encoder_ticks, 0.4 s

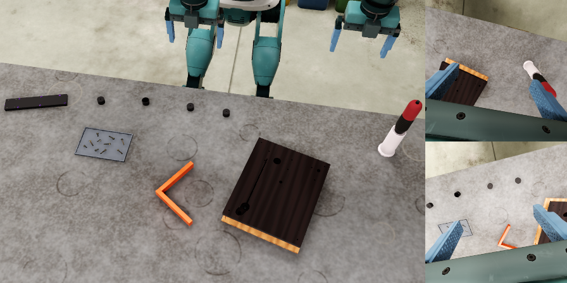R joints 108 13 -73 71 -78 115 -117, 477 -51 1055, 0 0 -100, 0 100 0, 110. L joints -28 136 40 79 129 -98 19, 460 347 1074, 0 -1 -100, 0 100 -1, 110. Torso joints 255. Base. Camera 1261 121 1830, -53 -9 -84, -17 99 0
3282,2200,1215,2859,1155,3358,718,110,1725,3601,2498,2952,3516,936,2268,110,255,0,0,2048

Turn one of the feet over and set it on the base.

3273,2218,1194,2889,1162,3333,770,70,1725,3601,2498,2952,3516,936,2268,110,255,0,0,2048
